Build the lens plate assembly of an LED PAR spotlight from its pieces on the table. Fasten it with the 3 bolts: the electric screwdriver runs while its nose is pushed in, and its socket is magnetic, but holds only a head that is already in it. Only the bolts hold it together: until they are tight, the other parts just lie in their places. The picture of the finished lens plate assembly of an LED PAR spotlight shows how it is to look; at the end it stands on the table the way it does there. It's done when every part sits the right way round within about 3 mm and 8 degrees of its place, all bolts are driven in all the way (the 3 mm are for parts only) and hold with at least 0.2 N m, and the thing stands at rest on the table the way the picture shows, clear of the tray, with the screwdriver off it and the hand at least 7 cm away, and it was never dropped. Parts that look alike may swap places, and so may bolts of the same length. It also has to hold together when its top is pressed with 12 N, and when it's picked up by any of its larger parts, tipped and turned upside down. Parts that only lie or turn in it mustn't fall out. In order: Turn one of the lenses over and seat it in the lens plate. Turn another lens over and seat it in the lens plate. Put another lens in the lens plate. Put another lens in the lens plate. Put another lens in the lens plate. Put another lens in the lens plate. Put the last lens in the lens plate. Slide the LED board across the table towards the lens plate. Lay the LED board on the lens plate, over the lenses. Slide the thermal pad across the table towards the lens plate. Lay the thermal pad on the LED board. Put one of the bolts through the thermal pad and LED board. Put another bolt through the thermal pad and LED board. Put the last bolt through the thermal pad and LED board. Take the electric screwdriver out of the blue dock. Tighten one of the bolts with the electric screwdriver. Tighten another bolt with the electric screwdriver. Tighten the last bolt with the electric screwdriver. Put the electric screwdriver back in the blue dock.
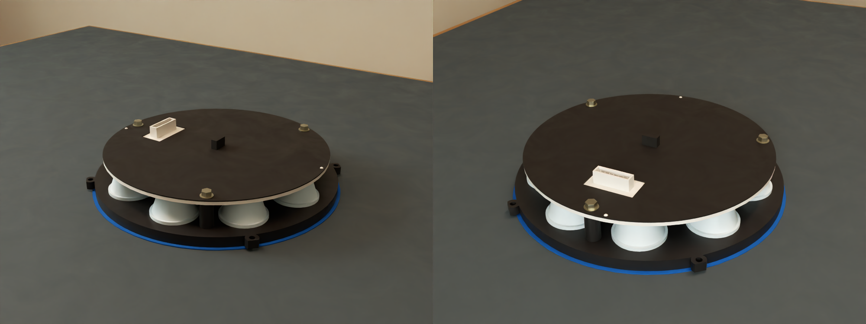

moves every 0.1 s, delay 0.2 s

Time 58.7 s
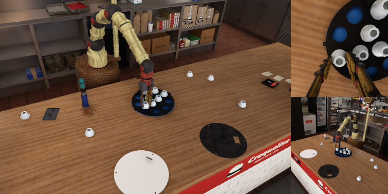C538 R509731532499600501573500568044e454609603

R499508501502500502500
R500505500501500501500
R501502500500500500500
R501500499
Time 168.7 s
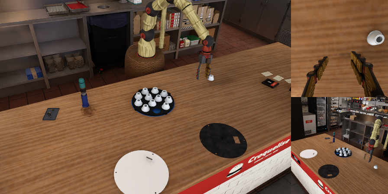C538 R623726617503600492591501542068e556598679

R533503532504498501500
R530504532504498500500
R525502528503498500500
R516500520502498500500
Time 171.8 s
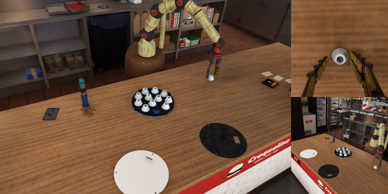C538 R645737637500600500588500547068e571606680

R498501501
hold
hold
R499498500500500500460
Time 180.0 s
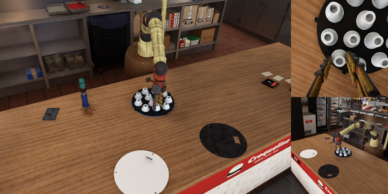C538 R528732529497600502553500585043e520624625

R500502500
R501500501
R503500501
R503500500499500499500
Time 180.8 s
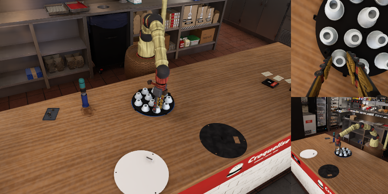C538 R529736528495600503553500585043e521627624

R500501501498500497500
hold
R500500501499500499500
hold
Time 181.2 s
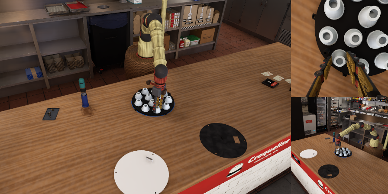C538 R529736528499600501554500584043e519626625

hold
hold
hold
hold
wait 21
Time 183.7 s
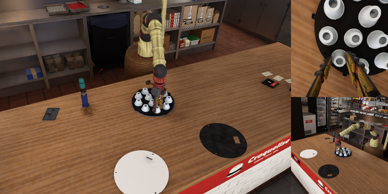C538 R529736528500600501554500584043e519625625

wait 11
R500501501499500500515
R500501501499500500513
hold
hold
hold
hold
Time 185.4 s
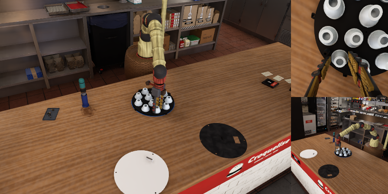C538 R528737528500600500554500584059e519625625

hold
R500496501
R500492501
R500485501
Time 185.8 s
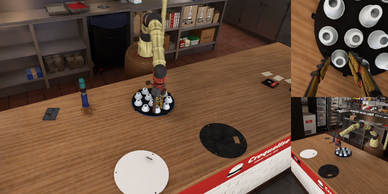C538 R528736528500600500554500584056e519625625

R500479502500500500474
R499473502
R499469501
R500472501
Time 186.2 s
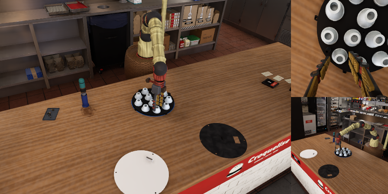C538 R528729528500600500554500584056e519622627

R501479501
R502489501
hold
hold
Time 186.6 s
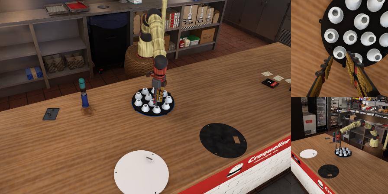C538 R528720528500600500554500584031e519619629

hold
R500497502
hold
hold
B500494500
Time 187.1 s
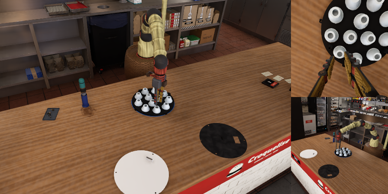C538 R528720528500600500554500584030e519619629

B500482500
B500468500
B500456499
B500447499
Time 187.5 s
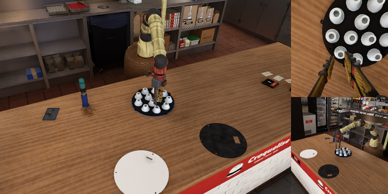C538 R525720527499600500553501584030e512619626

B500440499
R500498501 B500437499
B500437499
B500441499
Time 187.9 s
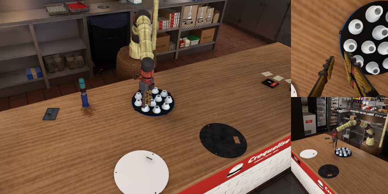C538 R503720516500600500554500584030e491619615

B500449499
B500459499
B500471500
B500485500
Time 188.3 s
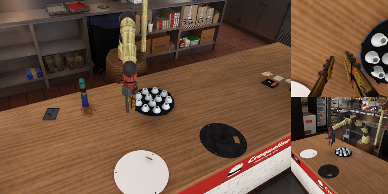C538 R481721504500600500554500584030e471619605

hold
hold
hold
hold
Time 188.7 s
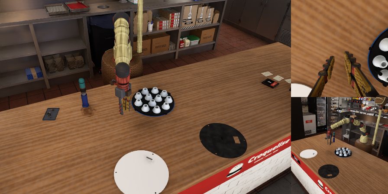C538 R477720502500600500554500584030e468618603

hold
hold
hold
hold
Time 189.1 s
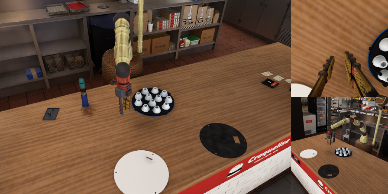C538 R477720502500600500554500584030e468619603

hold
hold
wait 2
R501498500500502500500
R502497496500505500500
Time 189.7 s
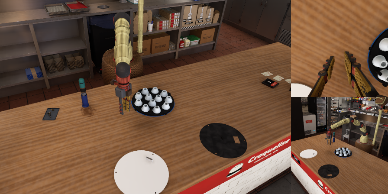C538 R477720502500600500554500584030e468619603

R505496489499510500500
R509496481499517499500
R513495472498523498500
R516497464496528497500
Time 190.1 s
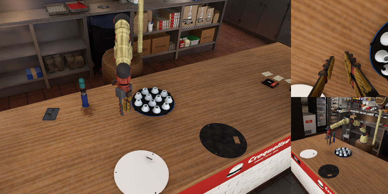C538 R479719497500600499566500575030e469623599

R517497460494530496500
R518498459493530496500
R518497459490528496500
R518498459487525496500
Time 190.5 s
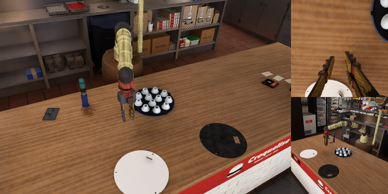C538 R485719480503600493591500542030e471637590

R518498459485523496500
R518501460483521496500
R518502460480518498500
R519502461478516499500
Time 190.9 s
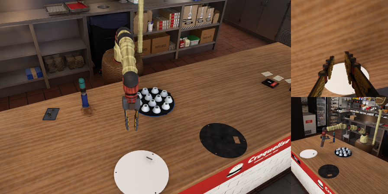C538 R492720462502596473600500508030e475647585

R521501462477513500500
R519502463476511501500
R518504465474508502500
R517504466473506503500
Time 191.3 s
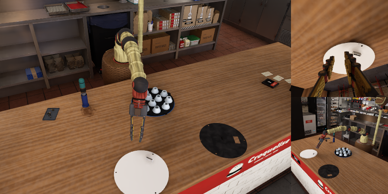C538 R499722445492584446599501487030e482653585

R517504470475504503500
R515505475478502503500
R512505482482501503500
R507503489487500502500
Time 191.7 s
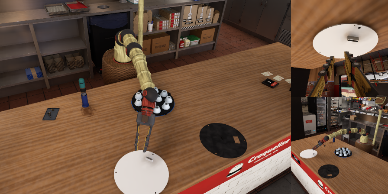C538 R505725431484561422598500479030e488665585

R504500494492500502500
hold
hold
hold
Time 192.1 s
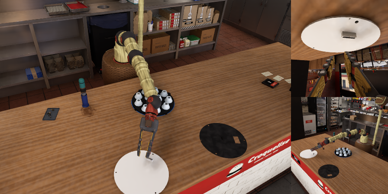C538 R507726426481551416598500479030e490675585

R499498503499500500500
R500499503e501506497
hold
hold
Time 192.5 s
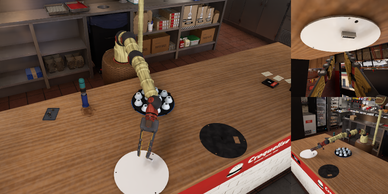C538 R507726426481550416598500479030e490675585

hold
hold
R499496503
hold
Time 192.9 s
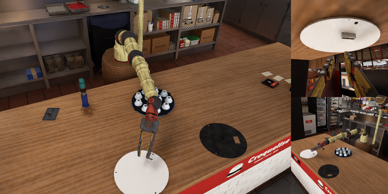C538 R507726426481550415598500479030e491675585

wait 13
R499499503
R499502504
R498506505e501505497
R498512505
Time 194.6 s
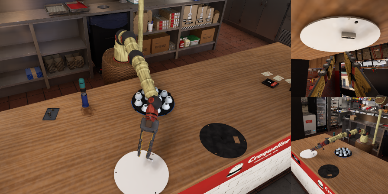C538 R507727426481550415598500479030e490675585

R498513504499499500500e500511497
R498519506
R499511506
R500506508501500499500
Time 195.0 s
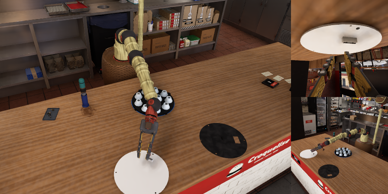C538 R507733427482550415598500479030e490676585

R501501509
R500498511502500499500
R500499514504500500500
R499498518507500499500
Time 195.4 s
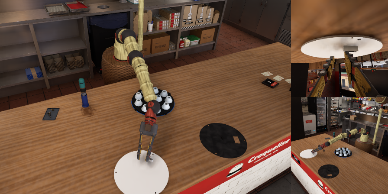C538 R507736429482551416598500479030e490674587

R499499522509500499500
R499499525510500499500
R499499527511500498500
R498498529512500498500
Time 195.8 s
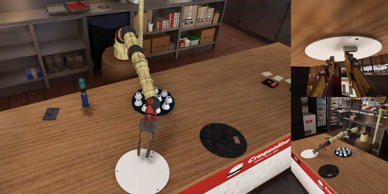C538 R507735437484560422598500479030e490662588

R496498530513500498500
R494498529513500498500
R492498529513500498500e495487501
R491498528512500498500
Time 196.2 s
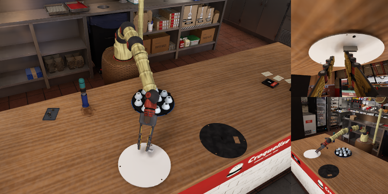C538 R507735448486572432598500479030e488647591

R492499528512500498500
R491499526513501498500
R491499525513500498500
R491500526512500498500
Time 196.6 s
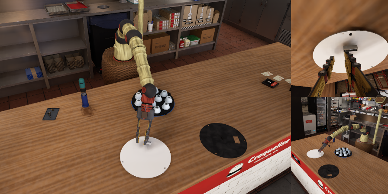C538 R504735459489583446598500479030e486640593

R492500527512500498500
R494500527512500498500
R494500525512500498500
R493500522511500498500
